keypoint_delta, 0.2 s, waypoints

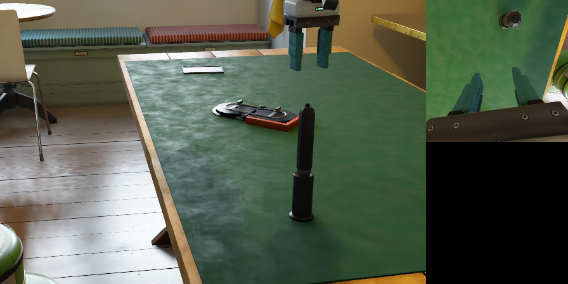R 189 288 1256, 0 100 1, -92 0 -39, 50. Base. Camera 578, 0 34 94, 100 0 0

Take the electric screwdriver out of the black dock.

R492506454500501500500501500
